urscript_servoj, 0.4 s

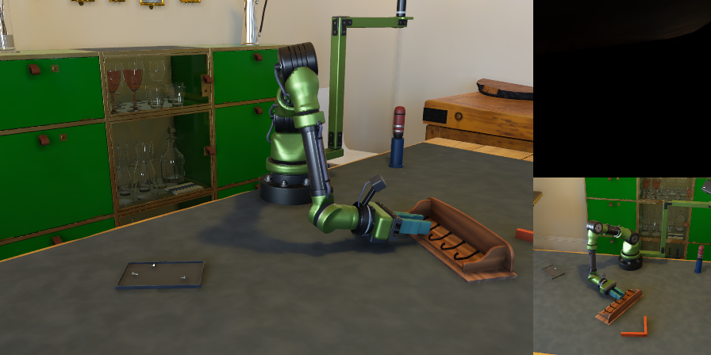R joints 44 55 12 116 54 85 -12, 395 -5 32, 49 86 -18, -87 50 3, 23. Camera 920 -933 443, -71 65 -29, 68 74 0
servoj([0.7725, 0.9683, 0.2065, 2.0259, 0.9414, 1.4829, -0.2063])
rq_move(192)

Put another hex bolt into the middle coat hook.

servoj([0.7720, 0.9532, 0.2066, 2.0327, 0.9416, 1.4848, -0.1997])
